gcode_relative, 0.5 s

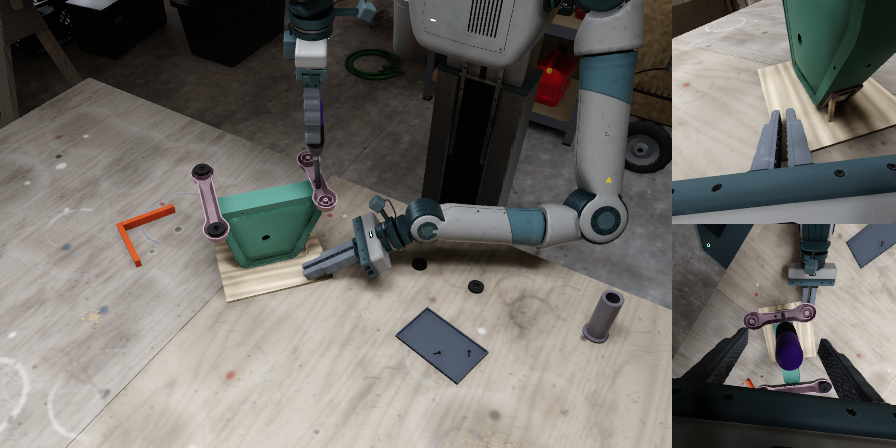R 523 -102 358, -5 -3 -100, 85 52 -6, 100. L 584 -81 22, 56 -69 -46, -78 -63 -1, 8. Base. Camera 1266 411 976, -61 -38 -70, -53 84 0

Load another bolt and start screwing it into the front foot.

T1 G91 G1 X0.2 Y0.8 Z-5.2 A-0.2 B0.4 C0.0 S100.0
T2 G91 G1 X0.0 Y0.0 Z0.0 A0.0 B0.0 C0.0 S9.0
